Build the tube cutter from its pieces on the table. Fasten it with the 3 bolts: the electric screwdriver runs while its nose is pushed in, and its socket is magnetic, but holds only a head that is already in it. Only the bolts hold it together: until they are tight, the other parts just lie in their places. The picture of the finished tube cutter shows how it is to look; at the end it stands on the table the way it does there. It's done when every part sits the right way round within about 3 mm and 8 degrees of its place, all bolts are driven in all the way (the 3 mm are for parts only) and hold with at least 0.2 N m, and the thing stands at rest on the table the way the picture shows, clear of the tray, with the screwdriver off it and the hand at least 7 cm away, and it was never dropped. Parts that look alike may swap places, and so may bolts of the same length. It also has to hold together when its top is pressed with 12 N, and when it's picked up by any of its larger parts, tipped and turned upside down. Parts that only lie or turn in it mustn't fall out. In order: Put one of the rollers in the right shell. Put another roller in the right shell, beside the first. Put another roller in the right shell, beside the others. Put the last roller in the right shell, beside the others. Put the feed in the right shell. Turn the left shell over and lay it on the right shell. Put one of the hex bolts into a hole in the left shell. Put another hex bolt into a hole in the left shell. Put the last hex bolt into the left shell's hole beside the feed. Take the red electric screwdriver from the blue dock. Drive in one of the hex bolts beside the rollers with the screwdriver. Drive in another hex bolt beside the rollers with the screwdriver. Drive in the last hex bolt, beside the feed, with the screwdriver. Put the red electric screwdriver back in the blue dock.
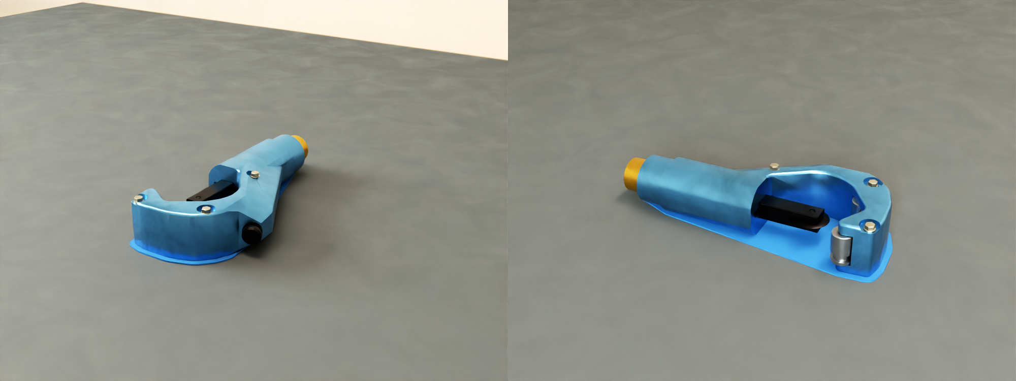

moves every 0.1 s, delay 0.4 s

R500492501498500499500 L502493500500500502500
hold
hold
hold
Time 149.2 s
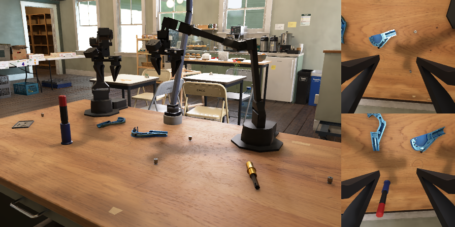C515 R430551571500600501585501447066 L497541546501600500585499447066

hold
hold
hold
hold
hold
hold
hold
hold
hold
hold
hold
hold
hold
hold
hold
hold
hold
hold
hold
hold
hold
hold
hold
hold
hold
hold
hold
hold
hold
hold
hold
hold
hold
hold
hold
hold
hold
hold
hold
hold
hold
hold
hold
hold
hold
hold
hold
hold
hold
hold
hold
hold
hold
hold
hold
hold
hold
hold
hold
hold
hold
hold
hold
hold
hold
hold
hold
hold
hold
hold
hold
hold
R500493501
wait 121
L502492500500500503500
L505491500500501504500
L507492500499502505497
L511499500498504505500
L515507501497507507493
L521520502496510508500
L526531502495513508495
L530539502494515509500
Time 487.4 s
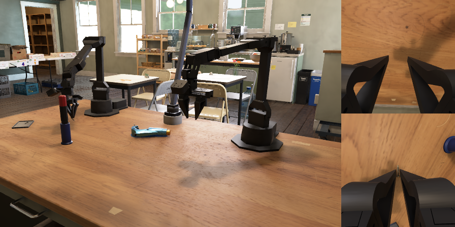C515 R383598585504599484494484401006 L522574499504600496583494445034

R542492483496477512500
R541492483496477512500
R541492482495477512500
R542491481495477512500
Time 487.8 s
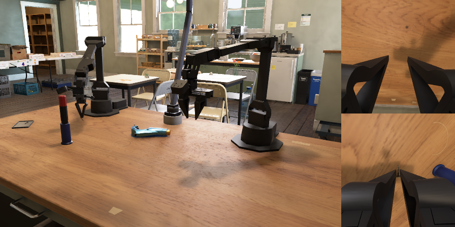C515 R393597582496599484518485403006 L522574499504600496583494445034

R543491481494477511500
R544491482493476511500
R543490483493476511500
R544489482492476511500
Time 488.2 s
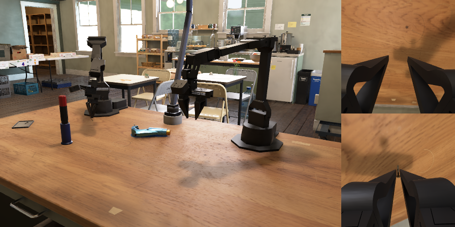C515 R407596578487597478546486412006 L522574499504600496583494445034

R544489482492476510500
R546489482491476510500
R546489482491476510500
R547489481491476509500
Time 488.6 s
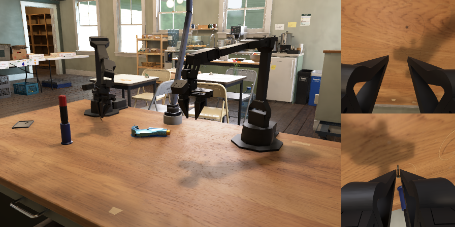C515 R419594574482593470568490427006 L522574499504600496583494445034

R547489482490476509500
R547490482490476509500
R547490483489477508500
R547490483489477508500
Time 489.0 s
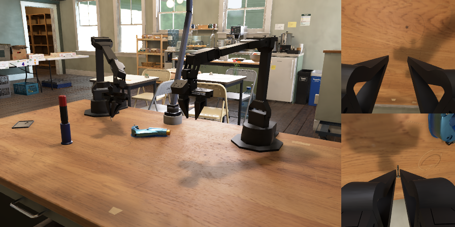C515 R432593570480589458584494447006 L522574499504600496583494445034

R545491484490478507500
R541493486491481505500
R531499489493485504500
R520507494495490503500
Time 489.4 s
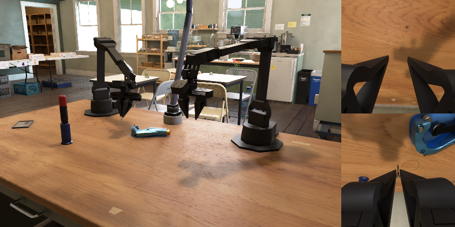C515 R445591566483583446595499469006 L522574499504600496583494445034

R512511497
R507511498
R504510500499498500500
R502507500
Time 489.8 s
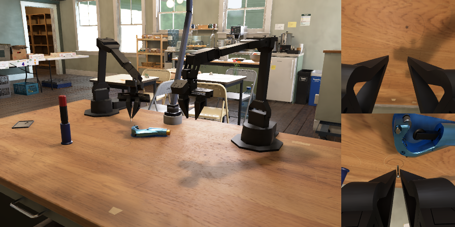C515 R455592563489577438599504488006 L522574499504600496583494445034

hold
hold
hold
hold
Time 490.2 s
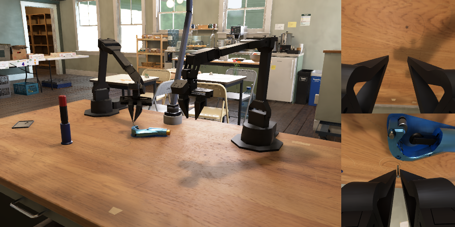C515 R457595562490576436599505490006 L522574499504600496583494445034

hold
hold
hold
hold
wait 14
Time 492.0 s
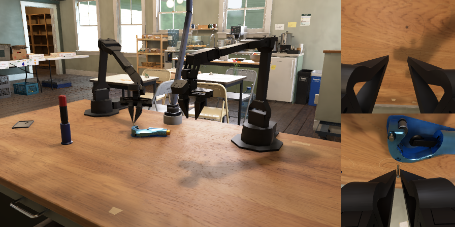C515 R457596562490576436599505491006 L522573499504600496583494445034

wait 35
R501499500
R501501500
R502503501
R502506501
R502506501
R502506501
R502505501499498499500
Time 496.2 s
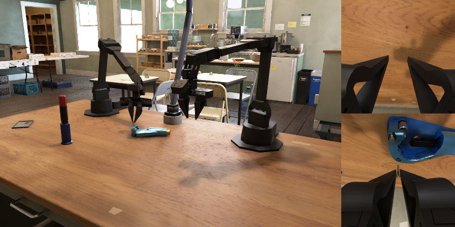C515 R457597562490576436599505491006 L522573499504600496583494445034

R501505501
R501504501500499500500
R500503500
R501500497500500500500
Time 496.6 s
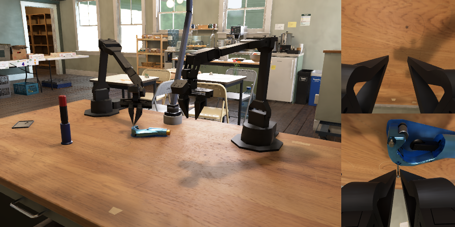C515 R457599562490576436599505491006 L522573499504600496583494445034

R502498495499500499500
R502498494
R502498493
hold
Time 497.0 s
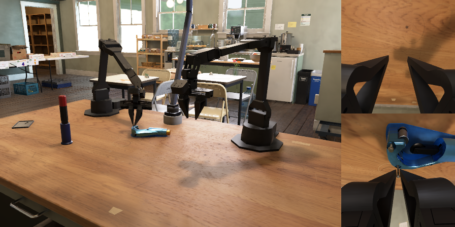C515 R457600563491576436600505491006 L522573499504600496583494445034

R501497495
R500499497499500499500
R499501500500500500500
R499502500
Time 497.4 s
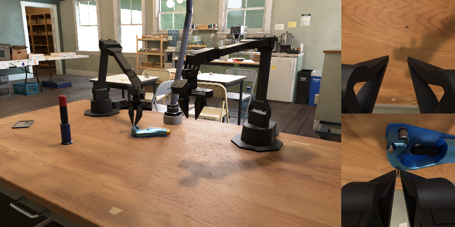C515 R458601562491576436600505492006 L522573499504600496583494445034

R500501501
hold
hold
hold
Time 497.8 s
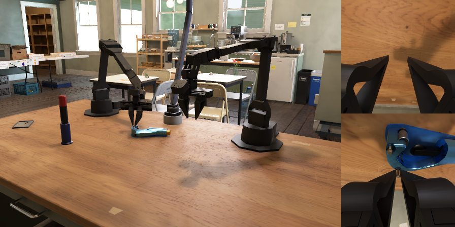C515 R458602562491576436600505491006 L522573499504600496583494445034

hold
hold
hold
hold
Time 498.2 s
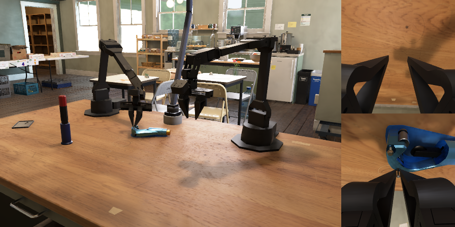C515 R457602562491577436599505491006 L522573499504600496583494445034

hold
hold
hold
R500500501
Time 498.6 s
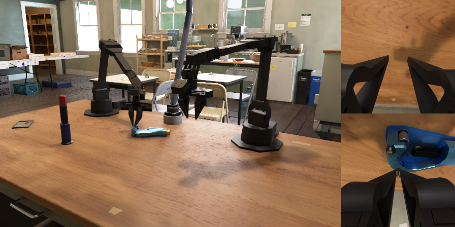C515 R457602562491577436599505491006 L522573499504600496583494445034

R500502501
hold
R500502500
hold
R500501499499500500500
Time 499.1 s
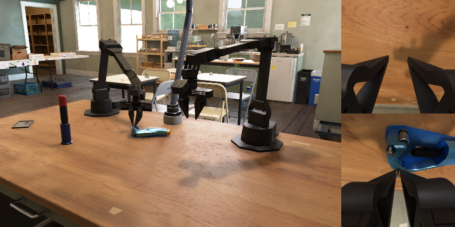C515 R457602562491576436599505491006 L522573499504600496583494445034

hold
hold
R500499499499499499500
hold
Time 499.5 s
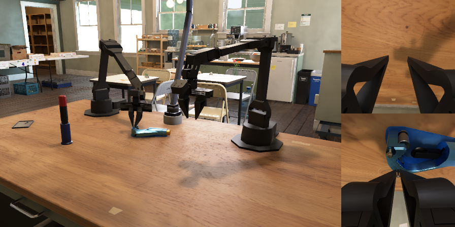C515 R457603562491576436600505491006 L522573499504600496583494445034

R500499499499499500514
R500498499499499500508
hold
R500499500500500499500
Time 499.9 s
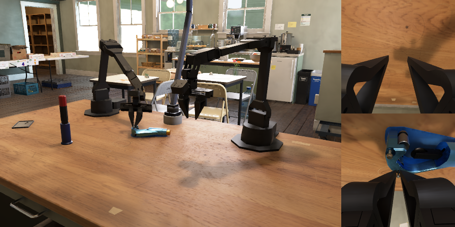C515 R457603562491576436599505491006 L522573499504600496583494445034

hold
hold
hold
hold
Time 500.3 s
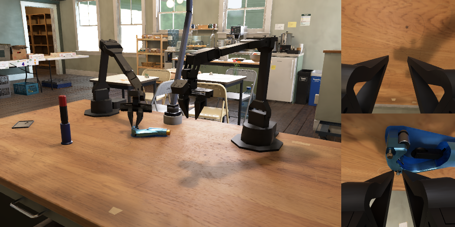C515 R457603562491576435600505492014 L522573499504600496583494445034

hold
hold
hold
hold
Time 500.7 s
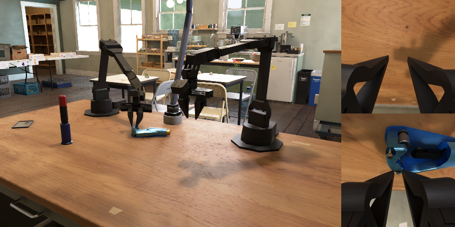C515 R457603562491576435600505492014 L522573499504600496583494445034

hold
hold
hold
hold
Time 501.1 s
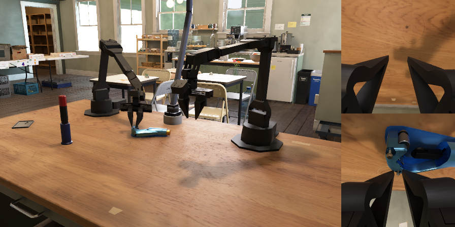C515 R457603562491576435600505492014 L522573499504600496583494445034

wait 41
R501493499499500499500
R503482497497500497500
R505472496496500496500
R505465497
R505457499
R505450501
R504448503495501496500
R502448504495502495500
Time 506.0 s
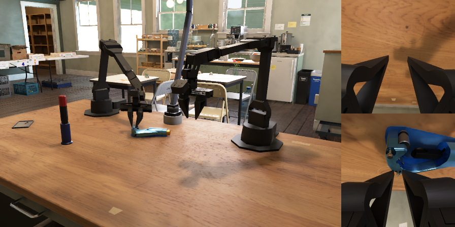C515 R457603562491576436600505492014 L522573499504600496583495445034

R496454505496505494500
R486464507498509492500
R477474508499514490500
R469483508500518488500
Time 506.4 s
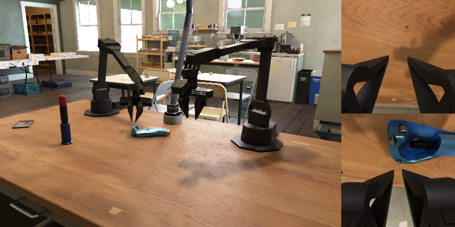C515 R457595564491576436600505491014 L522573499504600496583495445034

R465488508500521486500
R464489508499522485500
R464489508499522485500
R465489508499522485500
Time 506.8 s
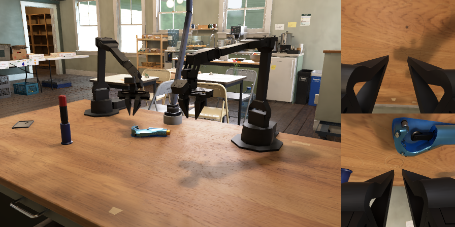C515 R453589566489577437598499482014 L522573499504600496583495445034

R465490508498522486500
R465491509498522486500
R465491509497522486500
R465491508497522486500
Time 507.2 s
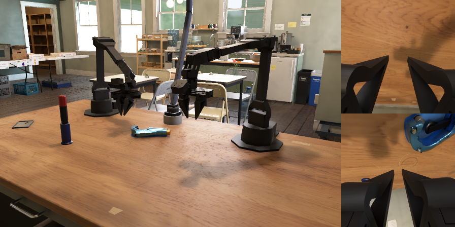C515 R442590569485580442590487459014 L522573499504600496583495445034

R465491508497522486500
R465491508497522486500
R464491508496523486500
R464492509496523487500
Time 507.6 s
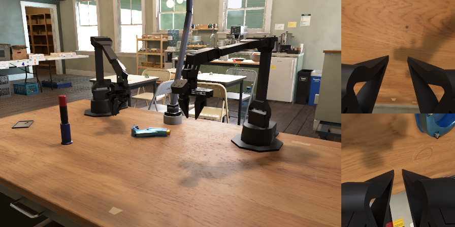C515 R433591572482583446577478440014 L522573499504600496583495445034

R464494509496523487500
R464495508496523487500
R465495507495523487500
R465495507495523488500
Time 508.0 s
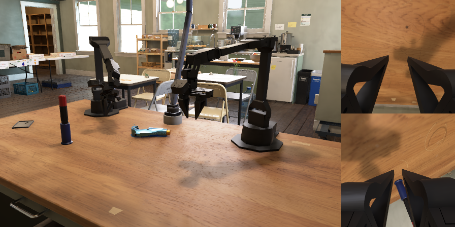C515 R421591575481585451554468422014 L522573499504600496583495445034

R466494508495523488500
R466494508495523488500
R466494509494523488500
R467495509494523489500
